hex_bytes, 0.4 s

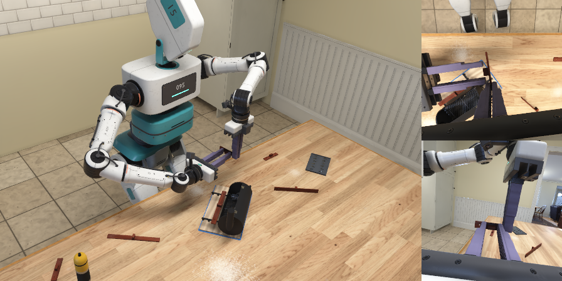R 110 920 1296, 66 0 76, 76 0 -66, 28. L 156 917 1287, 0 100 0, 66 0 75, 4. Base. Camera 1094, 3 55 83, 100 -6 0

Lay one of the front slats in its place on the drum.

8017F6848800800800FFF800800800800800800FFF800800800
